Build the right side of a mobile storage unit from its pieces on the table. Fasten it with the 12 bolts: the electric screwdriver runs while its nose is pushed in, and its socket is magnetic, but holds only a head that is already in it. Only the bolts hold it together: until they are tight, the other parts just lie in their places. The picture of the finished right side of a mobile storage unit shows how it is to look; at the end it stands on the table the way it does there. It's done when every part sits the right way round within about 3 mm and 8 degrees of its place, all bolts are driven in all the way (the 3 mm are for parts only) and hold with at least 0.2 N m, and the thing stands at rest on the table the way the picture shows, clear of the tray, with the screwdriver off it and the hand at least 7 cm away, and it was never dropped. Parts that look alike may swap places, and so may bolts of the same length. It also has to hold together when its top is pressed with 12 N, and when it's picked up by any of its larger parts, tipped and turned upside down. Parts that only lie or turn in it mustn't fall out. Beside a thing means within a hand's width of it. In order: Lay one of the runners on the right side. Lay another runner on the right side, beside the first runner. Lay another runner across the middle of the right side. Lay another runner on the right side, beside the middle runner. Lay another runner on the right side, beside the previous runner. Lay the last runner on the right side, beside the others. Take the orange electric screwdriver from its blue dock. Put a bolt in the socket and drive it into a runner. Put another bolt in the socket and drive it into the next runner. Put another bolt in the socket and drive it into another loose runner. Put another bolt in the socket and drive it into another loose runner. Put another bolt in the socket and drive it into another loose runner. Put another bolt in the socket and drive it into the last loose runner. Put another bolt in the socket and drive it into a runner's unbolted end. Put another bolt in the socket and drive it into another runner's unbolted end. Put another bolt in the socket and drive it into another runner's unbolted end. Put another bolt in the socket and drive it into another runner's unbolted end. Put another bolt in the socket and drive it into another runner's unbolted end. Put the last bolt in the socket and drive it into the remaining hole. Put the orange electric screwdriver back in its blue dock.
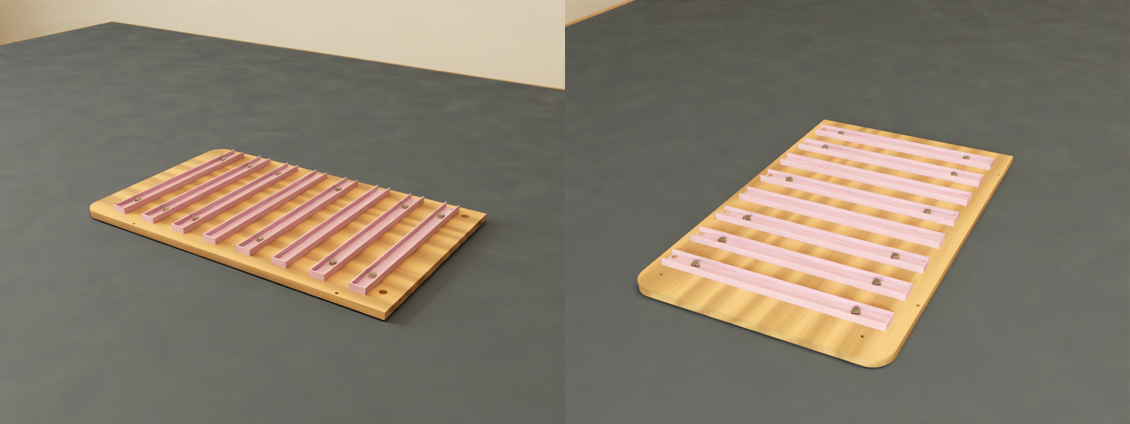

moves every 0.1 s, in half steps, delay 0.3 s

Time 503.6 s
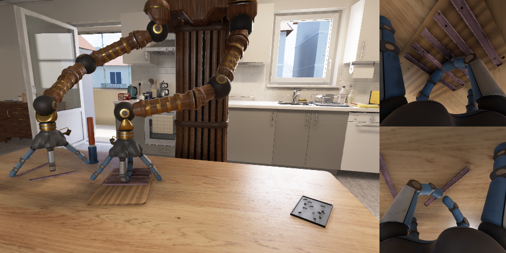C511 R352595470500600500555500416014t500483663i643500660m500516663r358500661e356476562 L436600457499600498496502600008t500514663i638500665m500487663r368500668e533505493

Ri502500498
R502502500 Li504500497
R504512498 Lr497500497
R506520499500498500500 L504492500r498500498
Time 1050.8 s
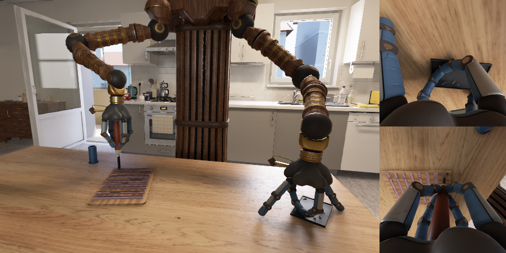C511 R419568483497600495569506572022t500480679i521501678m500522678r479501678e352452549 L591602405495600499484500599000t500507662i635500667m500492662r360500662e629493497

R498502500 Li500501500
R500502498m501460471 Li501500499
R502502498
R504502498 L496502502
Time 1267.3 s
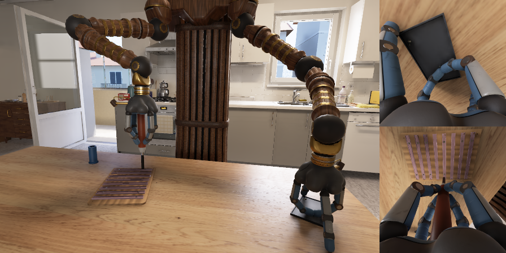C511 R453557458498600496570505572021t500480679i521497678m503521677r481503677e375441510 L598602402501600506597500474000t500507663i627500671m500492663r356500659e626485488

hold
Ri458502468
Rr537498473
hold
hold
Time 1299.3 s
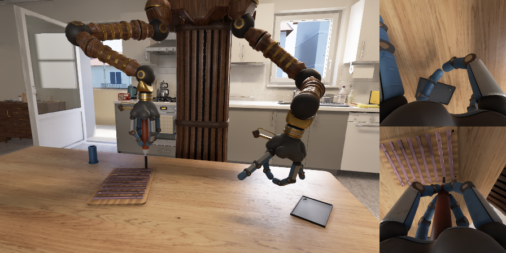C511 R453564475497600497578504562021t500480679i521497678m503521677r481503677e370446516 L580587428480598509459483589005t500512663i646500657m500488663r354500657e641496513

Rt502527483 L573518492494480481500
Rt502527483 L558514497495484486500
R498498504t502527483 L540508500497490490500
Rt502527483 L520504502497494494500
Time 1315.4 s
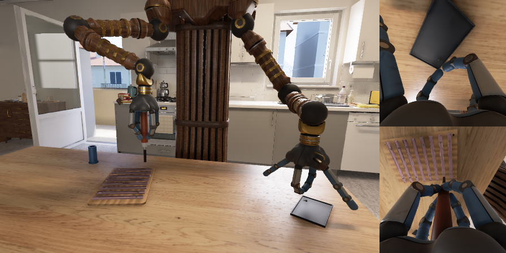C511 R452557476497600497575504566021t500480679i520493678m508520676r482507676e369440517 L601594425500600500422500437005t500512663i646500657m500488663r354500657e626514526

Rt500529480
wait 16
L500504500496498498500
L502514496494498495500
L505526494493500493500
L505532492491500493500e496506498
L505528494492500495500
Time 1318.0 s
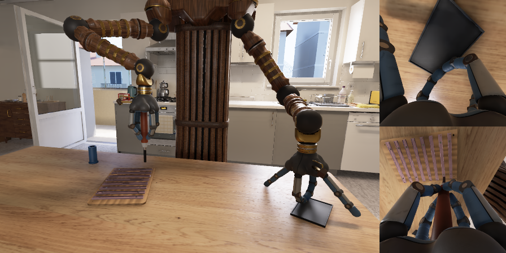C511 R452557476497600497575504566021t500480679i520493678m508520676r482507676e369440517 L602602422504600494423500437004t500512662i646500657m500488662r353500656e625516527

L500506504498500498500t500496501m500504501
hold
Lt500496501
Lt500500501m499500500
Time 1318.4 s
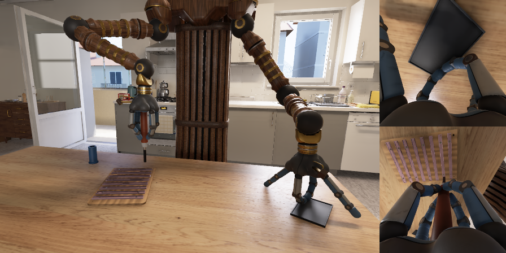C511 R452557476497600496575504566021t500480679i520493678m508520676r482507676e369440517 L602602422504600494423500436002t500511662i646500657m500489662r352500656e625516527

Lt500499499i497500503m499503498r504500504
L500504502i494500505r507500506
Li492500507r509500508
L500502504i493500506
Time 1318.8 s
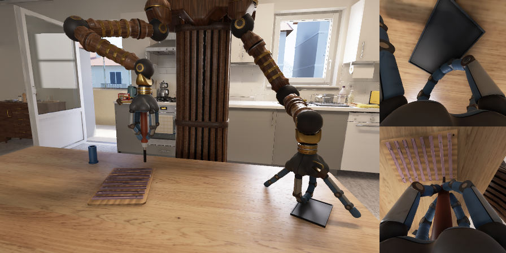C511 R452557476497600496575504566021t500480679i520493678m508520676r482507676e369440517 L602602422504600495423500436000t500507662i646500658m500492662r353500656e625516527

Li493500505m500503499r508500507
L502502502i496500503r510500508
L502502500r510500508
L502500500t500498499i496500502
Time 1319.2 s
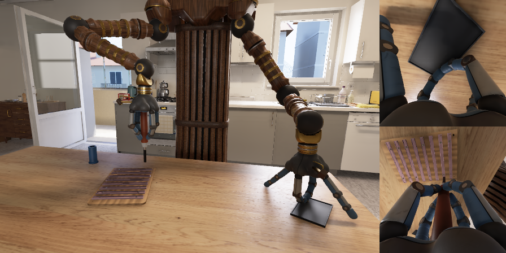C511 R452557476497600496575504566021t500480679i520493678m508520676r482507676e369440517 L602602423504600495423500437000t500508662i637500665m500493662r355500658e625516527

Rt500529481 Li496500502
L504502500i496500502
Li495500503m500503498r507500506
hold
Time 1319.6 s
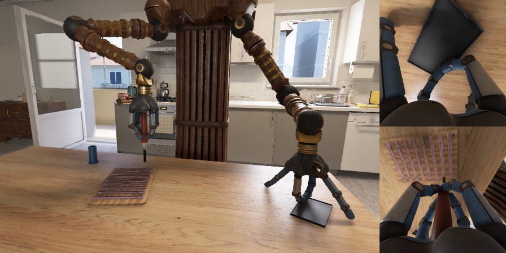C511 R452557476497600496575504566021t500480679i520493678m508520676r482507676e369440517 L602602423503600496423500437000t500508662i631500669m500493662r358500661e625515526

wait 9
Lm501503498
Ri459506469
hold
Lm500503498
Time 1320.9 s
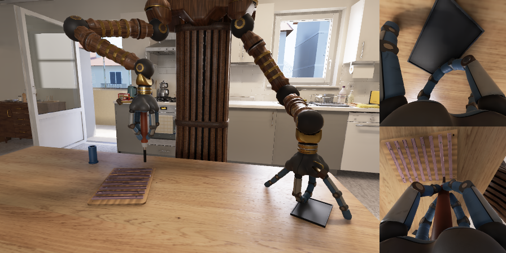C511 R452557476497600496575504566021t500480679i520493678m508520676r482507676e369440517 L602602423503600496423500437000t500508662i627500671m500493662r357500660e625516527

Rr535495474
hold
hold
Rr535494474
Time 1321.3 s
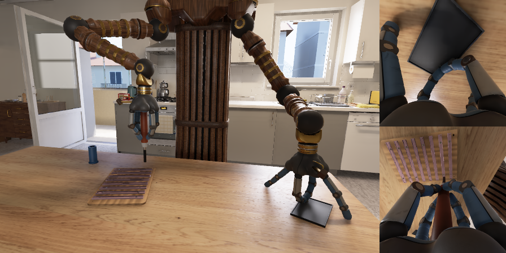C511 R452557476497600496575504566021t500480679i520493678m508520676r482507676e369440517 L602602423503600496423500437000t500508662i627500671m501493662r357500660e625516527

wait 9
L502500500
Rm493461472 L504496500
L504494498
L502492500
L502488502
L502488502
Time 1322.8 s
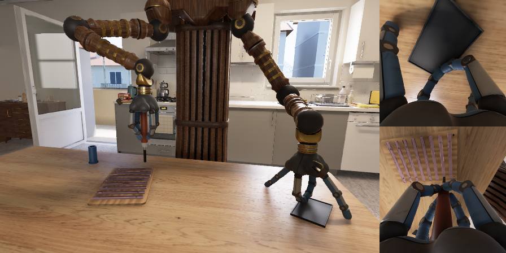C511 R452557476497600497575504566021t500480679i520493678m508520676r482507676e369440517 L602601423504600495423500437000t500508662i627500671m501493662r359500662e625516527

L500488502
L500492502
hold
Lm499503498
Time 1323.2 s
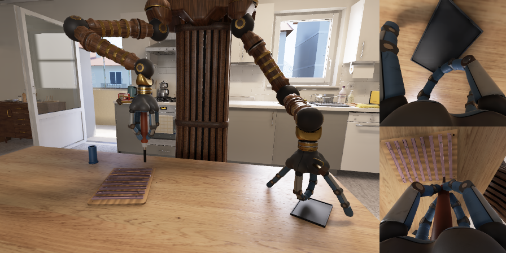C511 R452557476497600497575504566021t500480679i520492678m509520676r482507676e369440517 L603599423505600494423500437000t500508662i627500671m501493662r364500666e625516528

hold
hold
hold
hold
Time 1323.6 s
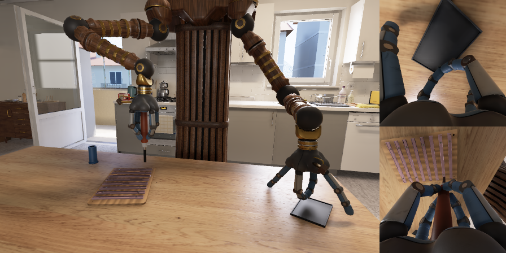C511 R452557476497600497575504566021t500480679i520492678m509520676r482507676e369440517 L603599423505600494423500436000t500508662i627500671m501493662r365500667e625516528

Lt500498499
hold
hold
hold
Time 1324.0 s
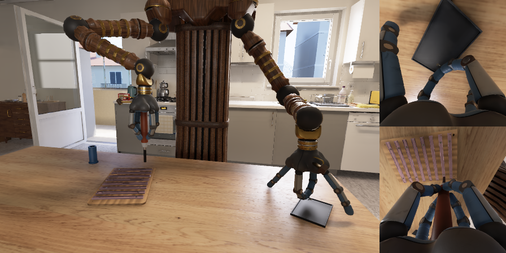C511 R452557476497600497575504566021t500480679i520492678m509520676r482507676e369440517 L603599423505600494423500436000t500507662i627500671m500494662r365500667e625516528

hold
hold
hold
hold
Rm492461471
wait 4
Rt500528481
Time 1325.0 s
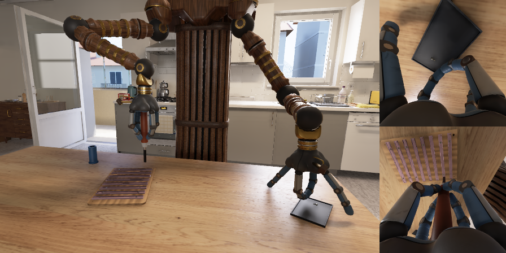C511 R452557476497600497575504566021t500480679i520492678m508520676r482507676e369440517 L603599423505600494423500437000t500507662i627500671m500494662r365500667e625516528

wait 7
Lt500501499i506500496m500499499r497500497
Lt500506500i514500490m500494500r495500496
Lt500508501i518500487m500491501r494500495
Lr493500494
Lr495500496
Lr495500496
Li501500499r495500496
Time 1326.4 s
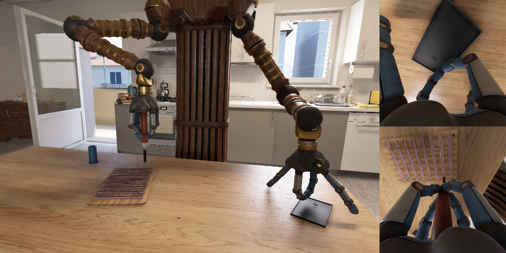C511 R452557476497600497575504566021t500480679i520492678m508520676r482507676e369440517 L603599423505600494423500437008t500514663i644500660m500486662r362500665e625516528

L500494502r495500496
L498488504r496500496
L495482508
L489482513r496500497e504498502
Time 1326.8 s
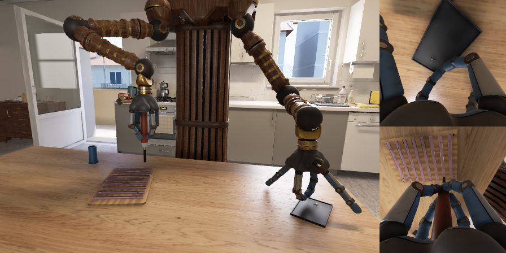C511 R452557476497600497575504566021t500480679i520492678m508520676r482507676e369440517 L603599423505600494423500437011t500515663i646500658m500485663r357500661e625516528

L486488517r497500497
L491492511r496500496
Lr498500498
Lr499500499
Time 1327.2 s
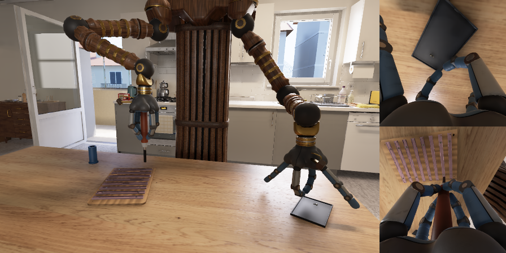C511 R452557476497600497575504566021t500480679i520492678m508520676r482507676e369440517 L601595425505600493423500437011t500515663i646500658m500485663r355500659e626516530

hold
hold
hold
hold
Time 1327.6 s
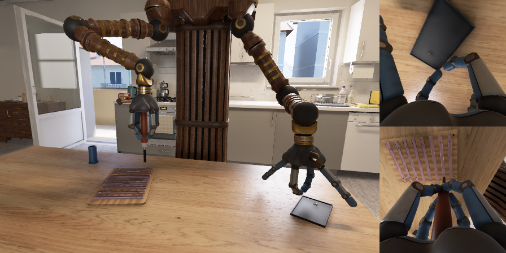C511 R452557476497600497575504566021t500480679i520492678m508520676r482507676e369440517 L601595425505600494423500437011t500515663i646500658m500485663r354500657e626516530

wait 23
Rt500528482
hold
hold
Rr535493474
hold
hold
hold
hold
hold
hold
hold
hold
hold
hold
Rr535494474
hold
hold
hold
hold
hold
hold
L500496502t500495500m500505500
L500488502
L509486493502496502500t500495500m500505500
L522494478507488507500t500495500m500505500
L527500468509486507500t500496500m500505500
L522500474505490507500t500498499i499500501m500503498r502500502
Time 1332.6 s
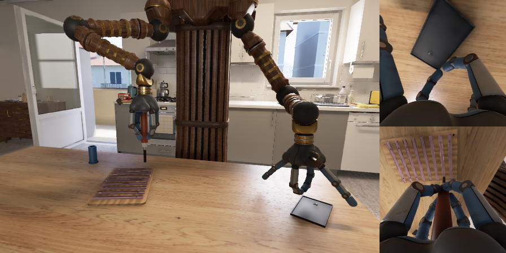C511 R452557476497600497575504566021t500480679i520492678m508520676r482507676e369440517 L601594425505600494423500436003t500511663i646500658m500488663r354500657e626516529

Ri459506469 L513498485502494504500t500497497i493500506m500505496r507500506
L506496497500496502500m500505496r508500506
Lt500497498r505500504
L500498504t500500499i500500499m500501498r499500499
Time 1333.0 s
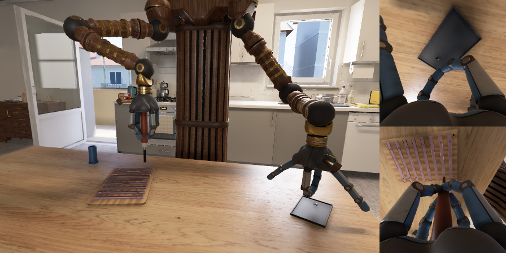C511 R452558475497600497575504566021t500480679i520492678m508520676r482507676e369440517 L606594418500600500429500429000t500508663i645500659m500491663r356500659e626512521

Rm492461470 Lt500503500i505500496m500497500r494500495
Lt500505500i507500494m500496500r493500495
hold
hold
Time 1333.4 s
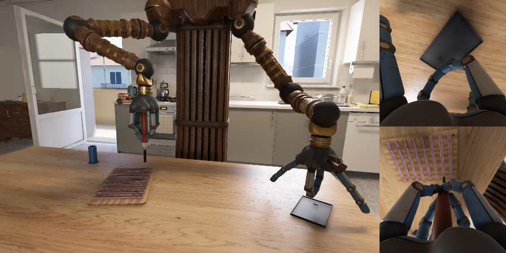C511 R452557476497600496575504566021t500480679i520492678m508520676r482507676e369440517 L606594419499600500430499429000t500508663i640500663m500491662r360500662e626512521

Li502500498
hold
hold
hold
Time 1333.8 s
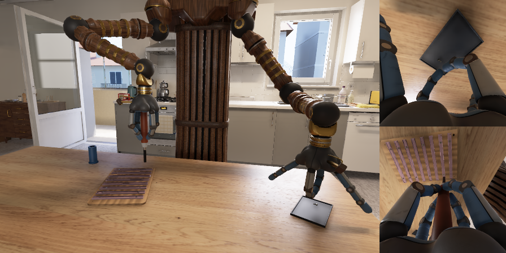C511 R452557476497600497575504566021t500480679i520492678m508520676r482507676e369440517 L606594419499600500430499429005t500512663i644500660m500488663r354500657e626512521

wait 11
Rr535493474
hold
hold
hold
hold
hold
hold
hold
L500500500
L504510498500504498500e503490484
L508522497500506498500
L508530497500508500500
L506532497
L504524500500504500500
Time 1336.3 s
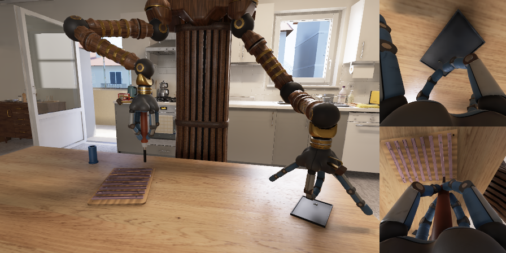C511 R452557476497600496575504566021t500480679i520492678m508520676r482507676e369440517 L608598418500600500427500431005t500512663i644500660m500488663r354500657e626511520

L500512502
L498504502
hold
Lt500501502
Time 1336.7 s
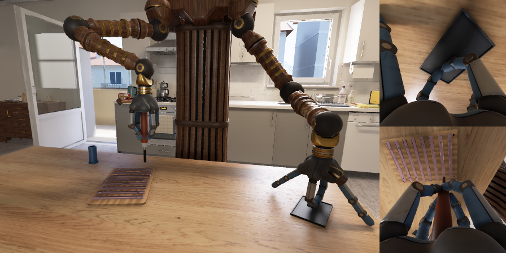C511 R452557476497600496575504566021t500480679i520492678m508520676r482507676e369440517 L608602417500600501425500433004t500512662i644500660m500488662r354500657e625511518

Lm500499502
hold
L500504504
Rt501528482 Lt500502502m500498502
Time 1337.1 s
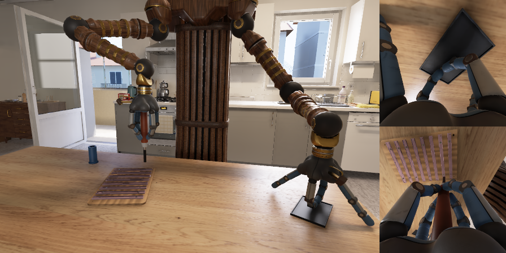C511 R452557476497600496575504566021t500480679i520492678m508520676r482507676e369440517 L608602417500600500425500433003t500511662i644500660m500488662r354500657e625511518

Rt501528482
Rt501528482 L500502504494498495500t500502503
Rt501528482 L497498506489498493500m500498503
Rt501528482 L497500506493500493500m501497503
Rt501528482 L500506504t500502502
